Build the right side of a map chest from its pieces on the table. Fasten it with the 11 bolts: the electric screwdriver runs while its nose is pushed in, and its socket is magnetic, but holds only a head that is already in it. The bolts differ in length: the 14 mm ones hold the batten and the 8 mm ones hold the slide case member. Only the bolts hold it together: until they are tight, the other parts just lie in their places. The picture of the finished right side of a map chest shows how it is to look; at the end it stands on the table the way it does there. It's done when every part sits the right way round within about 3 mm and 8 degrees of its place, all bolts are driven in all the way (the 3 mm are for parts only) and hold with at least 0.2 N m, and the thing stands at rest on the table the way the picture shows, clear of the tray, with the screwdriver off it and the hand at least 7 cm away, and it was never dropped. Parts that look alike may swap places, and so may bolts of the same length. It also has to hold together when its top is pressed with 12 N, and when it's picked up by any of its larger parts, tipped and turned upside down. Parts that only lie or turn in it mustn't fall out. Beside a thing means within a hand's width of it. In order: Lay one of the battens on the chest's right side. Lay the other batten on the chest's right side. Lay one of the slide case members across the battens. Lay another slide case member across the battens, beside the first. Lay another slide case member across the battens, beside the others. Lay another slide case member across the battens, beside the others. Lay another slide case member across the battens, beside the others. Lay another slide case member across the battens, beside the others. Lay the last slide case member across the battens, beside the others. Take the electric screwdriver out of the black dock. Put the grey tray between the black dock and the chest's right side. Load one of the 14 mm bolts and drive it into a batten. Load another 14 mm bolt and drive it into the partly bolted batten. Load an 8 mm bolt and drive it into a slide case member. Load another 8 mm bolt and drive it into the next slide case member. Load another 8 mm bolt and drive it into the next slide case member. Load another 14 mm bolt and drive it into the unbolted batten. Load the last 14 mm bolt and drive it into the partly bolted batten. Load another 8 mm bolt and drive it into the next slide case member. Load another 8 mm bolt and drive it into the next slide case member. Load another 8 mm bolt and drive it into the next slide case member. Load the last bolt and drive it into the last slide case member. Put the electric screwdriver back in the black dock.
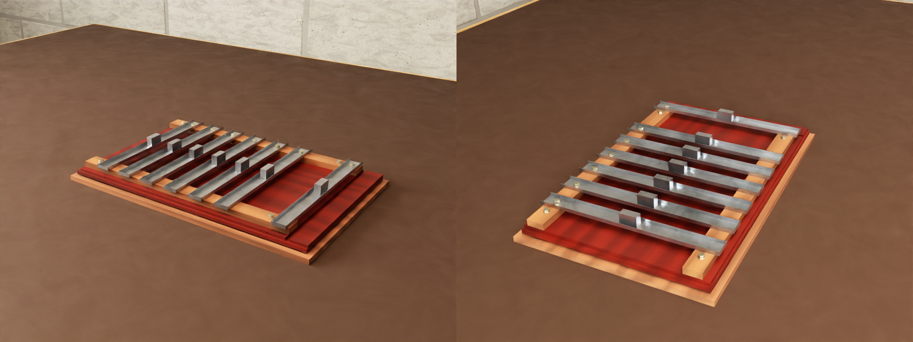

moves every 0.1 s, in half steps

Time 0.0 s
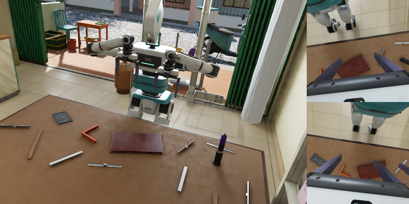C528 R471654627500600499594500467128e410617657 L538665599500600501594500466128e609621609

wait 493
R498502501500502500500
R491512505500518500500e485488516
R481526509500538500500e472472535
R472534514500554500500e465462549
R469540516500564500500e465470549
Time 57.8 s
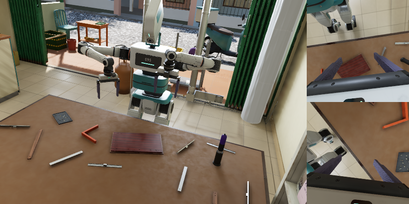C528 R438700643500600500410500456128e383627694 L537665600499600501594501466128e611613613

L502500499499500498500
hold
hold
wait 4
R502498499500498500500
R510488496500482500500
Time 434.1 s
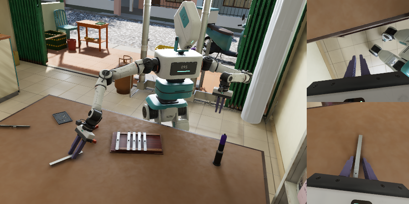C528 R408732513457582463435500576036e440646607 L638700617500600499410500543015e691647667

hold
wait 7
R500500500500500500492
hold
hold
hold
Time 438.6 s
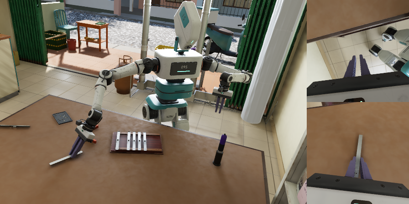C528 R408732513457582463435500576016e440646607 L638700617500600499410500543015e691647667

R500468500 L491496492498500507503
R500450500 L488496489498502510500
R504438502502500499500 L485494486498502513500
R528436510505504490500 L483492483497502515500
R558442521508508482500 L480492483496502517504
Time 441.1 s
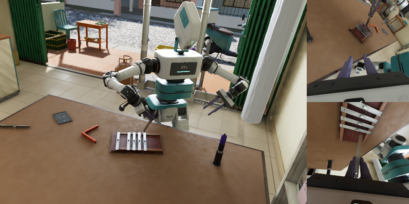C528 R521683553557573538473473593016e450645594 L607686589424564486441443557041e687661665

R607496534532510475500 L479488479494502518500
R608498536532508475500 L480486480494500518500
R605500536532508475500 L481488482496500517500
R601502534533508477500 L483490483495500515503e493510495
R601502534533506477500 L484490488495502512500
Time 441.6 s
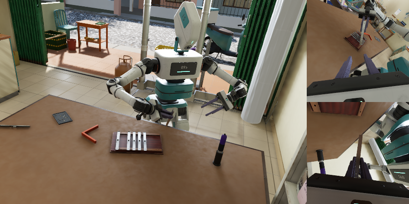C528 R550682562574544551471452583016e457655590 L601683584415550484452437561048e685665663

R604500534533506477500 L487492488495500512500
R603500533533506477500 L487492488496500511500
R597500532531504478500 L491492489498500510500
R580500528527502482500 L491492489498500510500
R561500521521502487500 L491494492497500508505
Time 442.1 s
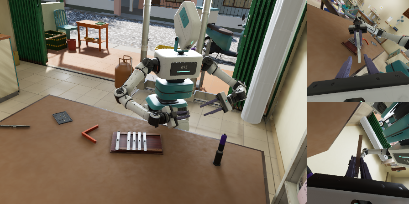C528 R577682571582511557462436567016e470668587 L598680581410540483459434563048e683668662

R535502512512502492500 L493496495
R511502504
L500500500500500500497
hold
R500500500
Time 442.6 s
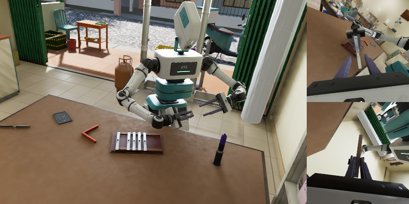C528 R581683573582505556461434564016e472671587 L597680580409538483460434563053e682669661

hold
hold
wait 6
R497500500 L496500498500502500500 B500500493
R486500496500502500500 L488500495500504500500 B500500481
R471500494500508500500 L472500490500508500500 B500500467
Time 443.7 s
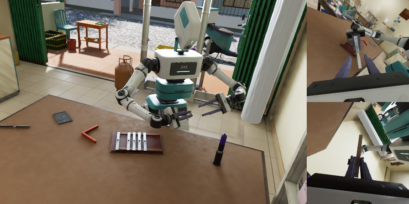C528 R578683572584506554463434565016e469670590 L594680579409538486462434565050e681669657

R462500493500510500500 L463500487500510500500 B500500455
R458500494500510500500 L461500489500510500500 B500500445
R462500499502510499500 L464500492500510500500 B500500437
R469500501502508499500 L468500496500508500500 B500500430
R474498501500506500500 L475500498500506500500 B500500427
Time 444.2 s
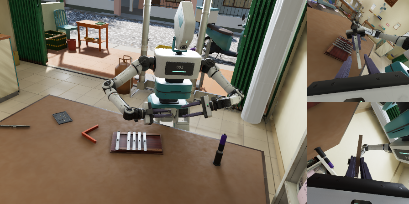C528 R547683570596506528482434573016e442668619 L565680573408538512482434573050e664670622

R481498503500504500500 L483500499499504498500 B500500426
R490500504 L492500499 B500500428
R498500501 L498500501 B500500432
R509500498500498500500 L507500499500498500500 B500500438
R518500493500494500500 L516500497501494502500 B500500447
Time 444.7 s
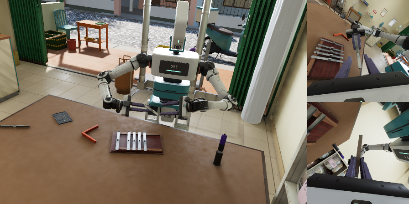C528 R513683579600506497506434575016e429667654 L530680576417539540505434575050e643670595

R523500490500492500500 L524498495501492502500 B500500458
R531500487500492500500 L532500491500492500500 B500500471
R537500484500492500500 L538500488500490500500 B500500484
R539500484500490500500 L540500489500488500500
R537500484500490500500 L537500491500490500500
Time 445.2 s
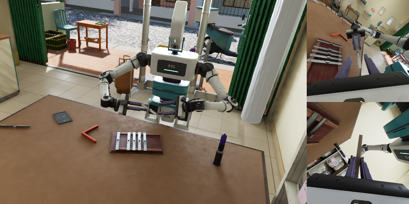C528 R512683580600505496507434575016e432670656 L529680576417538541506434575050e645670591

R526500488500492500500 L526500493500494500500
R513500494 L513500497
hold
L501500502500500500500
R500500500
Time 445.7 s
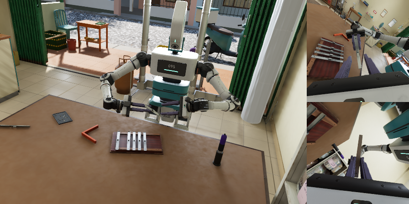C528 R516683578600505499504434575016e434671652 L533680575416538538504434575050e649669593

L502500499
hold
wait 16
L495504504500500500492
L482508510500498503500
L470514518500496503500
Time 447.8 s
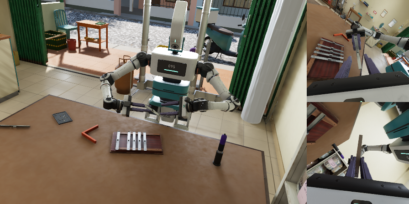C528 R516683578600505499504434575016e434671652 L531681576415538538504434575047e648670593

L463522521500496506492
L463524521500496506492
L466520516500496503492
L472512514500498503492
L476510513500500500492
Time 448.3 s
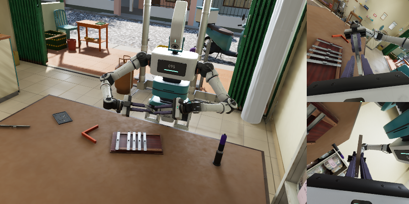C528 R516683578600505499504434575016e434671652 L522686581413535535504434575026e645675595

L484506509500500500492
L493502504500500500492
hold
hold
L500500500500500500494
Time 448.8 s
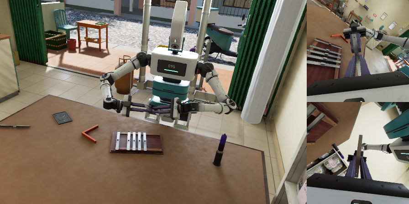C528 R516683578600505499504434575016e434671652 L520687582413535535504434575015e643675594

hold
L500500500500500500497
hold
hold
hold
L500498500500500500497
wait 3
R500502500500500500518
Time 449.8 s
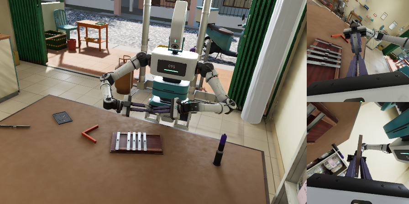C528 R516682578600505500504434575016e434671652 L520687582413535535504434575007e643675594

hold
hold
hold
hold
hold
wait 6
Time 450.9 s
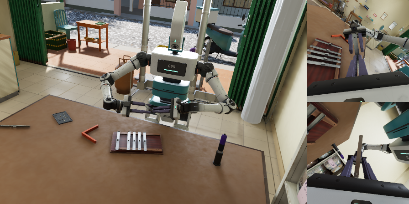C528 R516683578600505500504434575034e434671652 L520687582413535535504434575007e643675594

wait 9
R497500500
R479498500 L503500500
R452496499 L506498498
R429496501495500504500 L509496495
R419498504490500506500 L513496494
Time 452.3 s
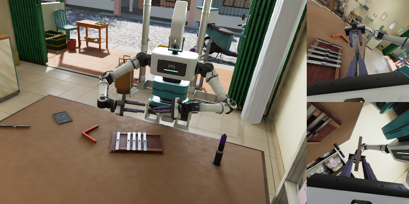C528 R504682578600507499505436577034e433669653 L521686581413535535504434575007e644675594

R438506511471496515500 L516496494
R469514519451492526500 L516496494502500499500
R487516525441488533500 L512506487505496488500
R490518525439486534500 L509520479510490472500
R490520525439482534500 L502532477513488463500
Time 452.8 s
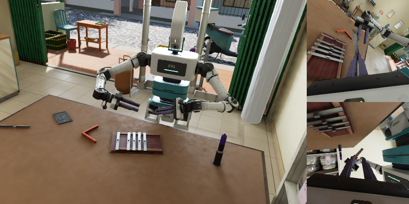C528 R496686584595533499507481598034e428663659 L525689578417545533491430571007e645671593

R491518526439476534500 L497536479513486460500
R490516525442472534500 L496536477513482460500
R488518523447470533500 L497534479511480461500
R488518523449466533500 L499534480511480461500
R490516525449462533500 L497534481510478462500
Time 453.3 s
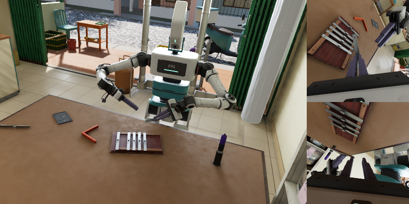C528 R494690591579561500476531592034e424658664 L524699572434570527453433558007e638662585

R488516523452460533500 L497534479507476462500
R488514523455458534500 L497534479507476462500
R487514525458454534500 L499534477505474464500
R487514525461450534500 L499532477504472465500
R486514523465448533500 L499530477501472465500
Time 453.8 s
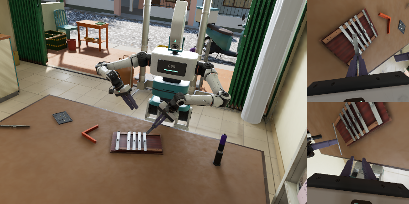C528 R490694597555583499430547553034e423654665 L523708566456588518421453539007e625655579

R486514523468446533500 L499530477500472466500
R486514523471444533500 L499530477500472466500
R484512524476444534500 L499530477498470467500
R484512524479442534500 L499530477495470467500
R485510526484440533500 L500528479494470468500
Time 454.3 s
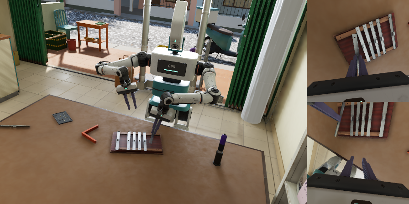C528 R486698604526597499403526496034e423653662 L523716560483598507403482515007e608650577

R485510526488440532500 L500526482492472473500
R487510525491442532500 L501522483492476478500
R490506519495450528500 L501516486493480482500
R491504514498460523500e506488476 L499512490494484484500
R494504508501476513500 L498508494
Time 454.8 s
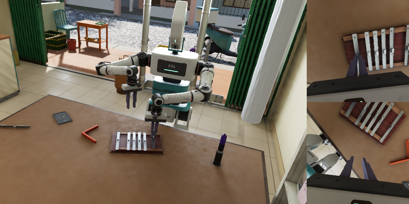C528 R483700609501600500413500451034e425651655 L523721556501600500400501496007e595648578

hold
R498500501500498500500 L502500499
R500500500
hold
hold
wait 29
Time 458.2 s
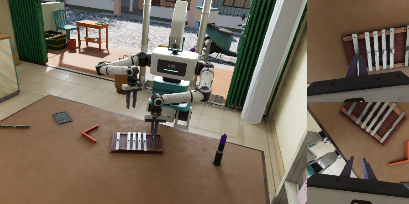C528 R483700610500600500414500449034e425651655 L523721556501600500400501496007e594648578

L494504500
L486512499500498500500
L480520499
L482522500
L487522501498500501500
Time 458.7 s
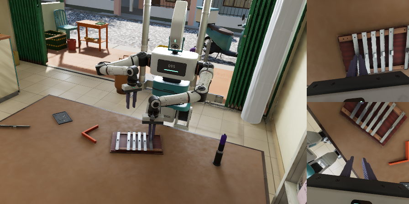C528 R483700610500600500414500449034e425651655 L519725556501600500400501495007e590650580

L493518498
L499512498
L500506500
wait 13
L500502500500500500508
hold
hold
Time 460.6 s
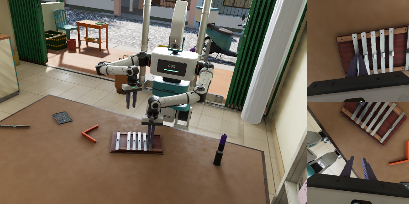C528 R483700610500600500414500449034e425651655 L519727555500600499400500495007e589651580

hold
hold
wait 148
L500494500
L502484499
L502466499
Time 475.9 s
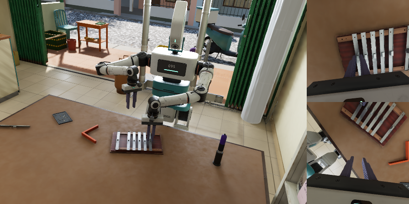C528 R483700610500600500414500449034e425651655 L519726555500600499400500495015e590650580

L504452502500500500520
L528450510
L555456521502500499540
L569466528
L572476531502500499540
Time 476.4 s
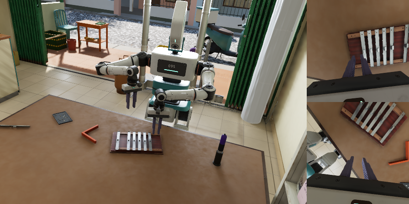C528 R483700610500600500414500449034e425651655 L529714559500600499400500495031e602645576

L562484526500500500535
L547488517
L525494510
hold
L501502502
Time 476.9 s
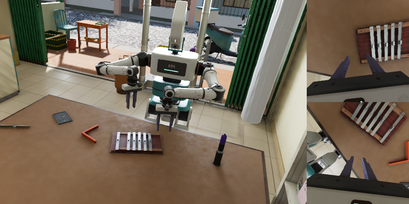C528 R483700610500600500414500449034e425651655 L539711563500600498400500495066e613644575

hold
hold
L500500500
R498500501 B500500498
R495500504500502500500 L494500500 B500500492
R492500509500504500500 L486500502500504500500 B500500485
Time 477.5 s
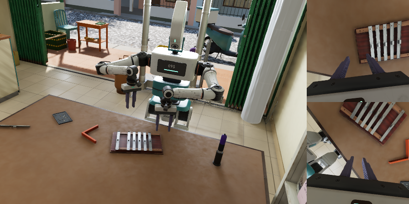C528 R481700611500600500412500452034e425651657 L537711564500600499400500497066e612644575

R488500513500506500500 L480500504500506500500 B500500479
R488500513500506500500 L478500506500506500500 B500500473
R489500515500504500500 L478500506500506500500 B500500467
R488500516500504500500 L478500506500504500500 B500500461
R488500516500506500500 L477498507500504500500 B500500455
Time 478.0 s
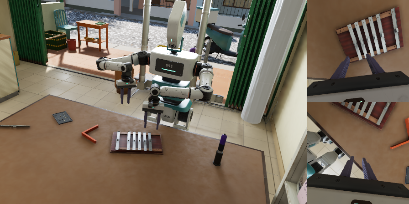C528 R470700626500600500405499467034e421649677 L517711569500600499401500514066e594644570

R490500516500506500500 L480498507500506500500 B500500450
R490500516500506500500 L481500509500506500500 B500500445
R492500515 L482500507500504500500 B500500440
R493500514502504499500 L482500510498504501500 B500500435
R495500515500504500500 L484500509498504501500 B500500432
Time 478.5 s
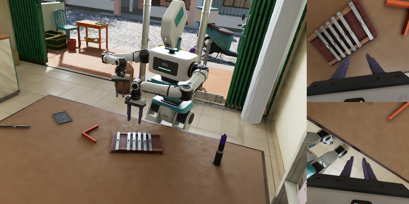C528 R459700651500600500400500494034e424648713 L488711584500600499409501541066e564644567

R496500514500504500500 L487500509500504500500 B500500428
R496500511500504500500 L489500509500504500500 B500500425
R498500510500504500500 L491500508 B500500422
R499500511 L492500507500502500500 B500500420
R499500508500502500500 L494500508500502500500 B500500419
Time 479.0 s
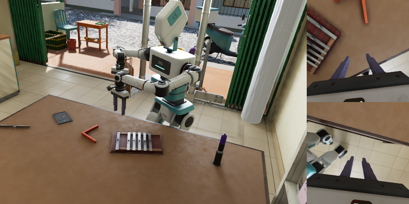C528 R455700685500600500404500527034e441647754 L461711611501600499426501568066e529644573

R501500507 L495500507 B500500418
R501500504 L497500505500502503500 B500500416
R501500504 B500500416
R500500503500502500500 L500500503500502500500 B500500417
R500500500 L500500500 B500500418
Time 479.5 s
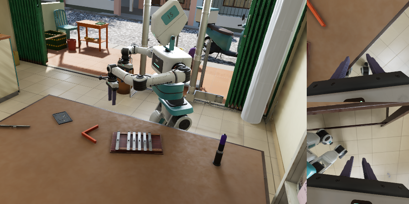C528 R462700718499600500418500557034e471646788 L444711647500600499453501588066e496644588

R500500497 L500500497 B500500419
R500500497502498499500 L502500496500498500500 B500500421
R499500496 L502500496 B500500423
R496500495500498500500 L502500493501498502500 B500500426
R495500494 L499500490501498502500 B500500429
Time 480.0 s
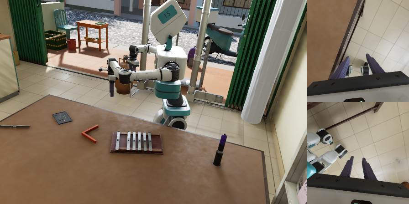C528 R476700743500600500437500578034e506647808 L439711680499600499480500598066e471644609

R495500491500498500500 L501500489500498500500 B500500433
R492500491500496500500 L499500487500496500500 B500500437
R492500491500496500500 L498500486500496500500 B500500441
R491500489500496500500 L500500484500496500500 B500500446
R488500489500496500500 L498500483500496500500 B500500452
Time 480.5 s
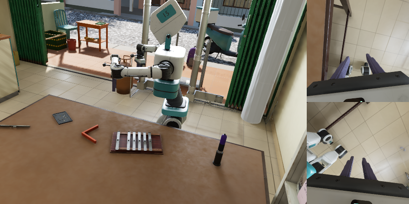C528 R490700757500600500453500588034e534648815 L441711703499600499499501600066e457644628

R488500489500496500500 L496500480500496500500 B500500457
R488500489500496500500 L496500480500496500500 B500500463
R487500488500494500500 L496500480500494500500 B500500469
R484500488500494500500 L494500478500494500500 B500500475
R484500488500494500500 L494500478502494499500 B500500481
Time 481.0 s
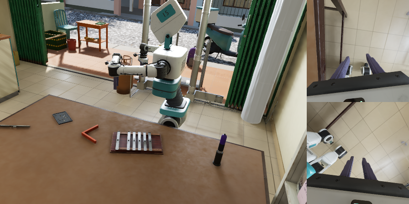C528 R496700762500600500460500592034e546650816 L443711712499600499507501600066e450644637

R485500489502494499500 L494500478502494499500 B500500488
R484500488500494500500 L494500478500494500500 B500500494
R484500488500496500500 L494500478500496500500
R488500489501496502500 L494500481500496500500
R491500492 L497500487
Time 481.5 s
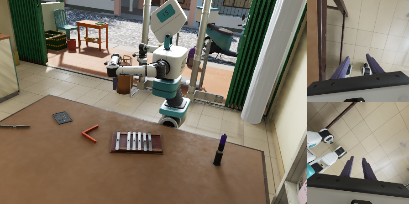C528 R493700760500600500457500590034e543651814 L442711708499600500504500600066e448644633

R495500497500498500500 L499500493
hold
hold
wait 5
B502500500
B506500500
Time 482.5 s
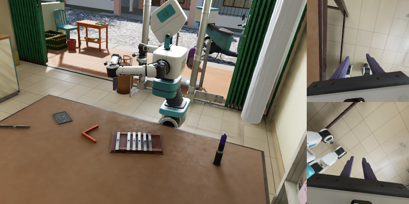C528 R493700760500600500457500590034e542651814 L442711708499600500504500600066e448644633

B513500500
B520500500
B526500500
B532500500
B538500500
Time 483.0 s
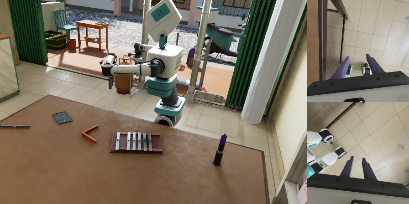C528 R482700764500600500457500590034e531651818 L431711712499600500504500600066e437644637

B543500500
B548500500
B553500500
B557500500
B561500500
